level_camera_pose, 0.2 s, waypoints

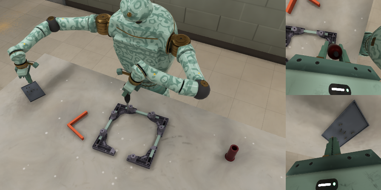R -694 1079 1086, 1 100 0, 13 -1 -99, 2. L -90 962 884, -39 90 19, 44 0 90, 32. Base. Camera 1134, 0 74 67, 100 0 0
R327770522501600500513499401002 L477740471461590519544500590032 B500500500

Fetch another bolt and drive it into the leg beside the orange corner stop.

R327770522501600500513499401000 L477740471461590519544500590022
